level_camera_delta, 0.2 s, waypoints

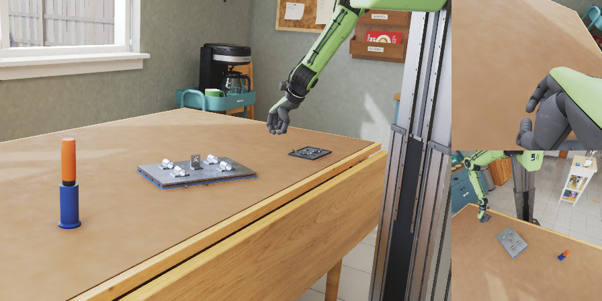R 193 395 1756, -2 98 -20, -49 16 86, 3, tips 18 34 106, 18 61 108, 6 43 74, -10 40 66. Base. Camera 466, 1 25 97, 100 -5 0

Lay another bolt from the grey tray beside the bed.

R536519532505532501501t500500500i500499500m500500500r500500500 B500500500
